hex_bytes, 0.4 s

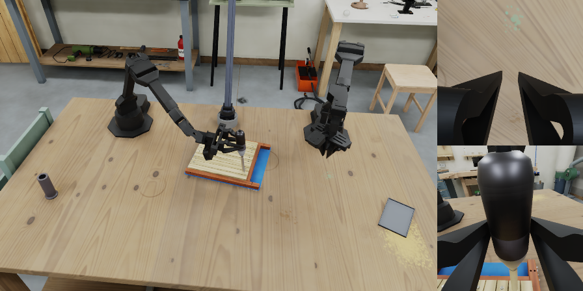R 84 825 937, 97 12 -23, -24 0 -97, 36. L 398 853 907, 0 100 -2, 62 -1 -79, 17. Camera 1005, 0 66 75, 100 0 0

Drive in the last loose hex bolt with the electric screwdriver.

7EB7F4808805811809848800800800800800800C01
